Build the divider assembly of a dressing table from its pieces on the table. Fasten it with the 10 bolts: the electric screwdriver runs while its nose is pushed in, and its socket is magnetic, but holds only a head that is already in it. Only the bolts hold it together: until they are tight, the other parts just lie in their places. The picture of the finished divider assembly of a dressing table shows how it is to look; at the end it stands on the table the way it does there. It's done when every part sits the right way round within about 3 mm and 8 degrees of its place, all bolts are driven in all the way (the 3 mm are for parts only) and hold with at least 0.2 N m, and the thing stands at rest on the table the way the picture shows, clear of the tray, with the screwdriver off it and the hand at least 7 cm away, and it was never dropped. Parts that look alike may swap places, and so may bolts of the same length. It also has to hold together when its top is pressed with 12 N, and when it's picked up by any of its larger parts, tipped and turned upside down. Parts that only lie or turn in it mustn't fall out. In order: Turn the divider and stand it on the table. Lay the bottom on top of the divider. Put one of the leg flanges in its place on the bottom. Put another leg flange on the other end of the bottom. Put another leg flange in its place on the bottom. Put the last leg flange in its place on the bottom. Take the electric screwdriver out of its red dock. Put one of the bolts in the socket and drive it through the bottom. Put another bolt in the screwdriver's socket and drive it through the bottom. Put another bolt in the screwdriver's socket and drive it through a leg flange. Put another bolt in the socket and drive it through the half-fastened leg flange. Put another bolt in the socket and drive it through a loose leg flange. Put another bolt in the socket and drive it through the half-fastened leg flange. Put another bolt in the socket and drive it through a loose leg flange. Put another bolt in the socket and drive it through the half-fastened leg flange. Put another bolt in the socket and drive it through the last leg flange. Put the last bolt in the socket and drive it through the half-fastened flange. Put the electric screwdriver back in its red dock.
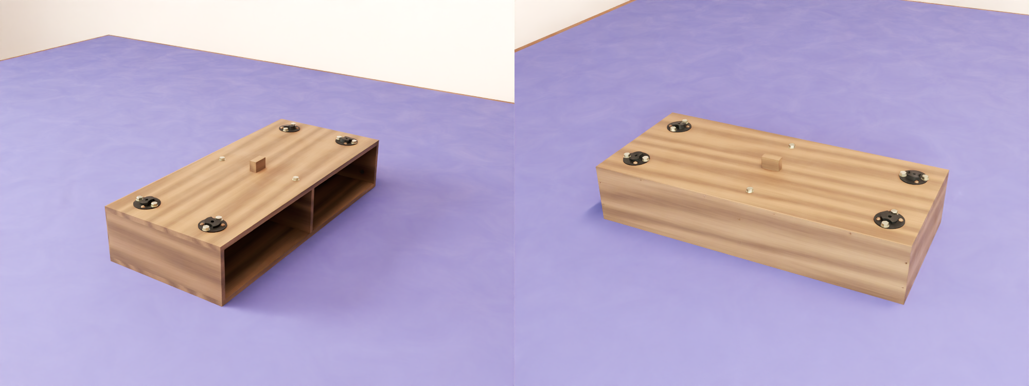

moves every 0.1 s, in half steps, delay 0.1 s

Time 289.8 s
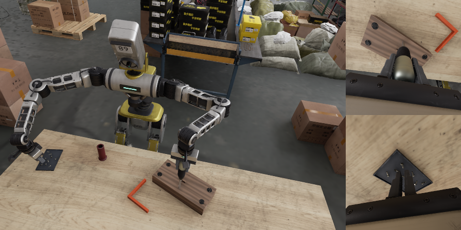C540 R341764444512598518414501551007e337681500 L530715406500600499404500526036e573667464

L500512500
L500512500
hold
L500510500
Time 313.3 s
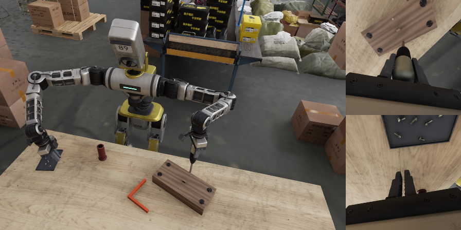C540 R366753441527596499492503600007e335673505 L544709426499600500474500597036e584671483

R443512519510562518500
R444506515508562518500e493504523
R446514516508560516500
R454524513504554513500
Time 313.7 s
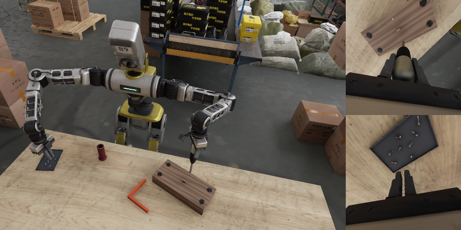C540 R354756444513599497538498592007e333672511 L544710426499600500474500597036e584672483

R463532510501542510500
R479536507500522506500
R492530503501508502500
R500516500
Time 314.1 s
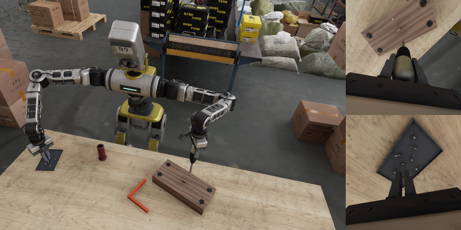C540 R347763446506600496560500580007e333675512 L544709426499600500474500597036e584673483

hold
R500500500
hold
hold
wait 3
